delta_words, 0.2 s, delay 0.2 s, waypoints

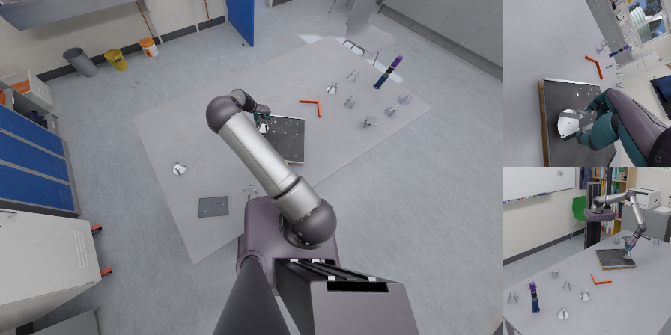R 67 749 620, 21 95 -23, 80 -3 59, 23, tips 15 20 124, 15 72 125, 6 45 63, -10 43 56, -22 42 51. Base. Camera 848, 0 91 41, 100 0 0

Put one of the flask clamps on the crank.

R down 6 tipaway 0 close 14t501511498i501489498m500500500r500500500l501499500
